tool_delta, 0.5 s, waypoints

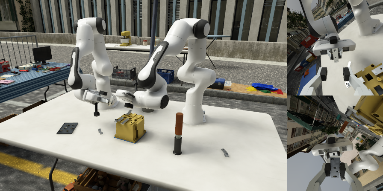R -208 465 1151, 82 0 -57, 50 48 72, 17. L -123 424 1109, -80 14 58, 55 57 62, 32. Camera 689, 0 35 94, 100 0 0

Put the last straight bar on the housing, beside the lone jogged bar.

R490498534501498498490 L507500523509515490500
